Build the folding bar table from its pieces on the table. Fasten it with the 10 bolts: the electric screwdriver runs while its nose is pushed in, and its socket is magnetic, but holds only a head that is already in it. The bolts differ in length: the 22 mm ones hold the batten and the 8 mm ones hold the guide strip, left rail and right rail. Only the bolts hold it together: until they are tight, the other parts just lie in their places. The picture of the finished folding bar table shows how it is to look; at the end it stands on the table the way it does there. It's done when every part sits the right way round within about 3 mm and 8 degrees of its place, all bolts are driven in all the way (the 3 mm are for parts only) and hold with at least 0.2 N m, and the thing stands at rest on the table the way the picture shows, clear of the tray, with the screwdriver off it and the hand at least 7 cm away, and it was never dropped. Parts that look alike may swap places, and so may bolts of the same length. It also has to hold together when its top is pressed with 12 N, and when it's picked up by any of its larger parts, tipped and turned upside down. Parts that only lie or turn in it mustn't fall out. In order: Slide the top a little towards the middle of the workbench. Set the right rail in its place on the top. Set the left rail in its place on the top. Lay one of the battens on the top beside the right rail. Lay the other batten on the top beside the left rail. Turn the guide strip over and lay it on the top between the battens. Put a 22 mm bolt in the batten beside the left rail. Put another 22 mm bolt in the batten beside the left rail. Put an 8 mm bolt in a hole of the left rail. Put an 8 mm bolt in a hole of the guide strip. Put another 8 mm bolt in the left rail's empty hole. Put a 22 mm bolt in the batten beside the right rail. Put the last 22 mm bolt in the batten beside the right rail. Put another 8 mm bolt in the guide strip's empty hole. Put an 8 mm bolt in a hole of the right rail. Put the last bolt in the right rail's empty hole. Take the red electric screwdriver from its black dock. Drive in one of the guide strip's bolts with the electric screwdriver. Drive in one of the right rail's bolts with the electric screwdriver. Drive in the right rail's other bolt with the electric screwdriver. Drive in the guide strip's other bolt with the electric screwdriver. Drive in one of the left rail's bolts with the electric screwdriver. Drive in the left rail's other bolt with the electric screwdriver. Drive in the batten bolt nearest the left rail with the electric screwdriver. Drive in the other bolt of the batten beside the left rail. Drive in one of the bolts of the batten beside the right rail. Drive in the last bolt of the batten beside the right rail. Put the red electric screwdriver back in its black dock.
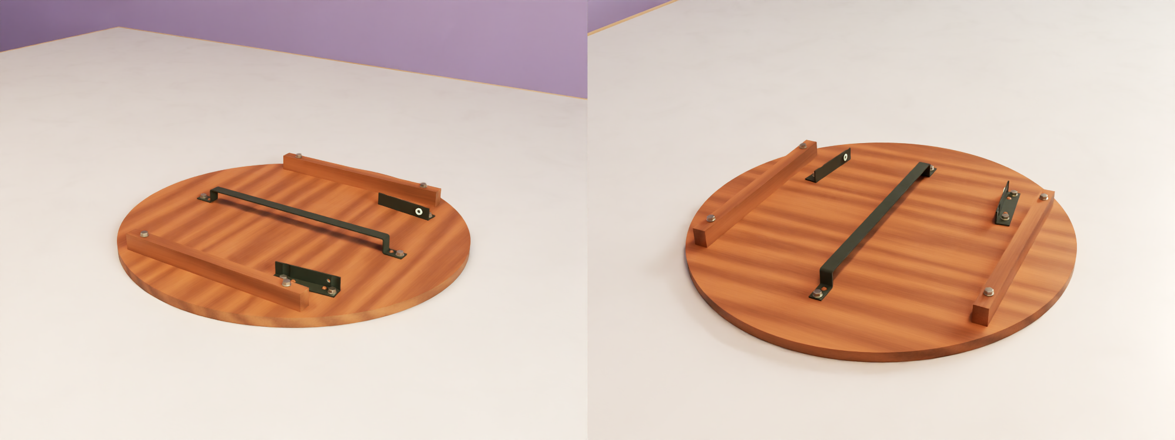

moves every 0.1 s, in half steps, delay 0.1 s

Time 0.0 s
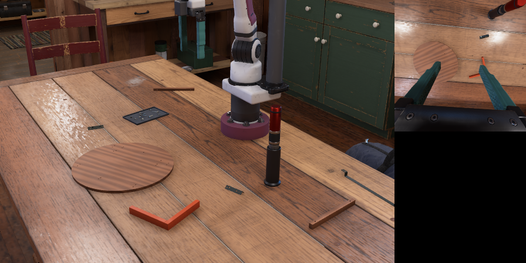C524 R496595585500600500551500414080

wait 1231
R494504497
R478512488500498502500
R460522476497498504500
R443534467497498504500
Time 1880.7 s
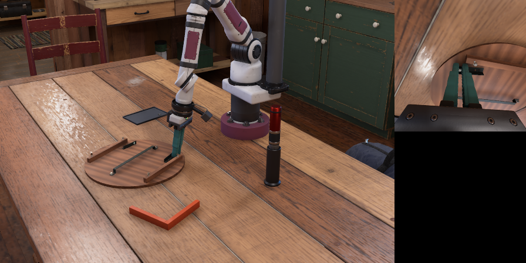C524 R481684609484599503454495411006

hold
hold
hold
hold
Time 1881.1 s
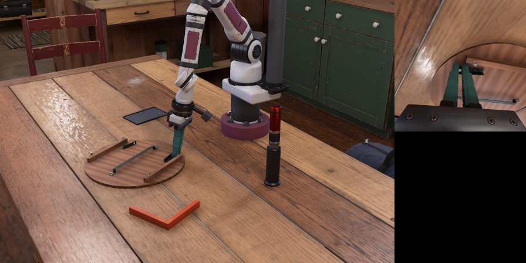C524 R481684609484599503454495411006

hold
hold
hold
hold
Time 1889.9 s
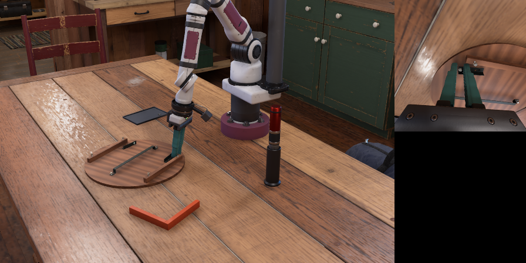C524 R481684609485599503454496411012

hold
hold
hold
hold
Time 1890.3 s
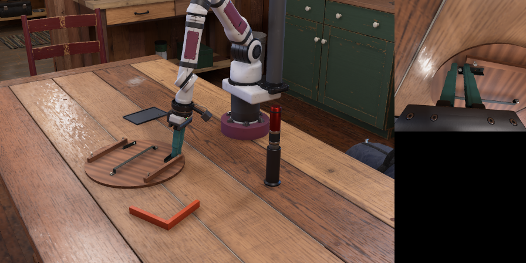C524 R481684609485599503454496411012

hold
hold
hold
hold
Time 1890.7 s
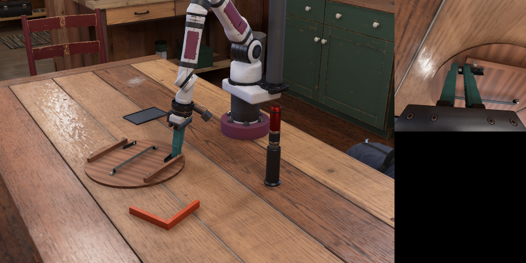C524 R481684609485599503454496411012

hold
hold
hold
hold
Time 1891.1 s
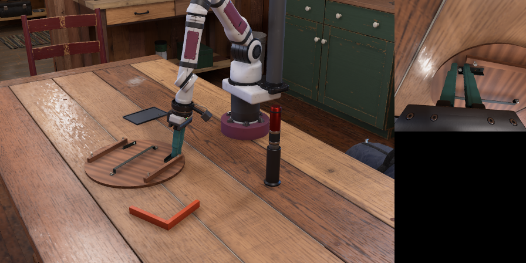C524 R481684609485599503454496411012

hold
hold
hold
hold
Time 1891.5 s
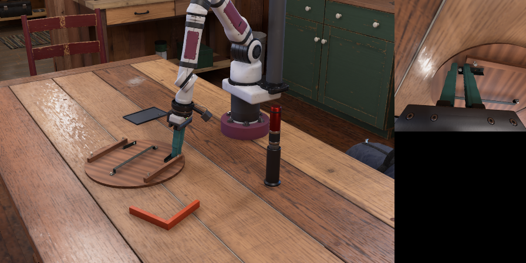C524 R481684609485599503454496411012

hold
hold
hold
hold
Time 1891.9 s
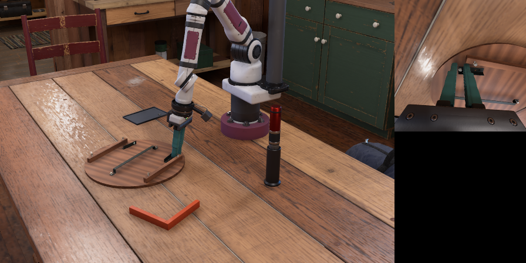C524 R481684609485599503454496411012

hold
hold
hold
hold
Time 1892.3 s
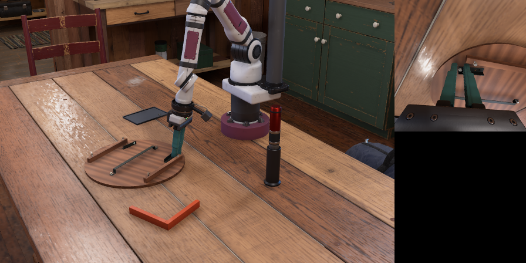C524 R481684609485599503454496411012

hold
hold
hold
hold
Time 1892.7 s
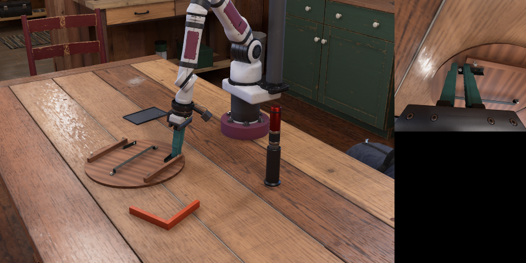C524 R481684609485599503454496411012

hold
hold
hold
hold
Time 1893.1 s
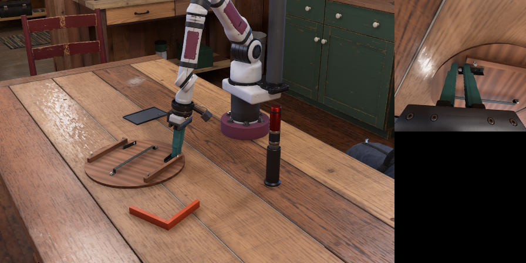C524 R481684609485599503454496411012

hold
hold
hold
hold
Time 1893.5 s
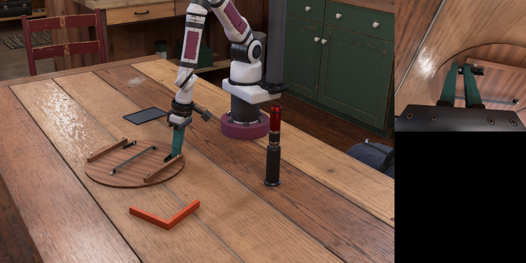C524 R481684609485599503454496411012

hold
hold
hold
hold
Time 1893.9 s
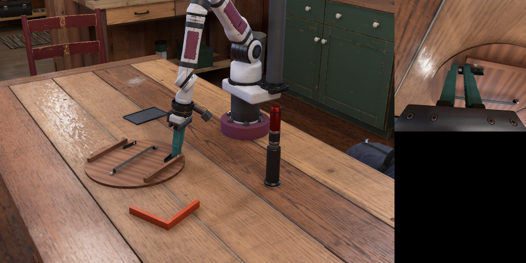C524 R481684609485599503454496411012

hold
hold
hold
hold
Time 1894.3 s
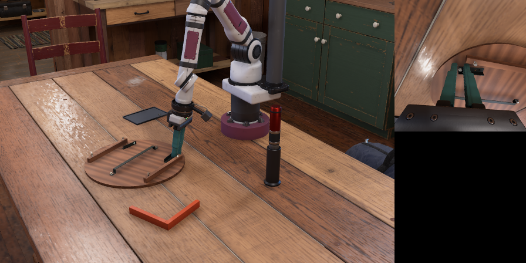C524 R481684609485599503454496411012

hold
hold
hold
hold
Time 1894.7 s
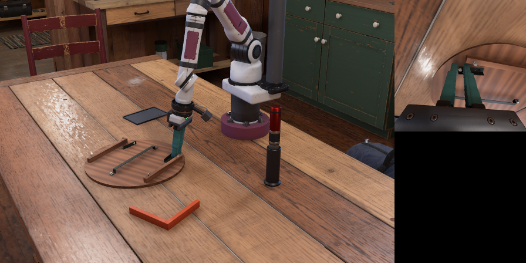C524 R481684609485599503454496411012

hold
hold
hold
hold
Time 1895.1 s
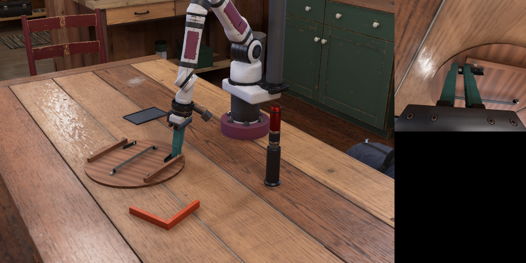C524 R481684609485599503454496411012

hold
hold
hold
hold
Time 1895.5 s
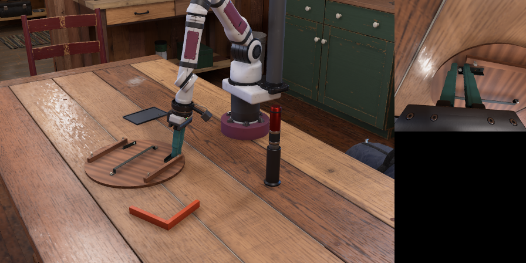C524 R481684609485599503454496411012

hold
hold
hold
hold
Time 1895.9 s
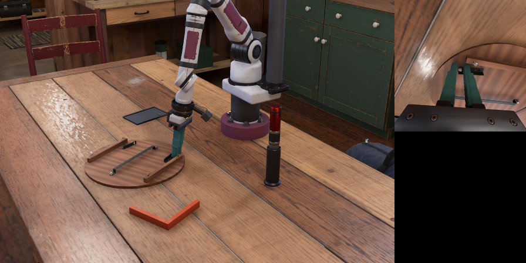C524 R481684609485599503454496411012

hold
hold
hold
hold
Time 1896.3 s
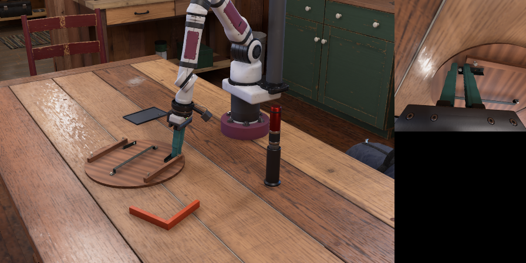C524 R481684609485599503454496411012

hold
hold
hold
hold
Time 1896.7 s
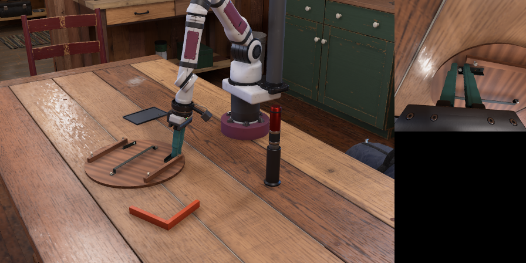C524 R481684609485599503454496411012

hold
hold
hold
hold
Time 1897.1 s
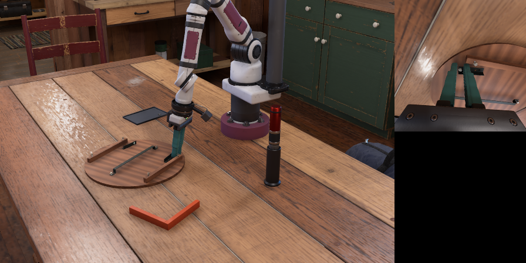C524 R481684609485599503454496411012

hold
hold
hold
hold
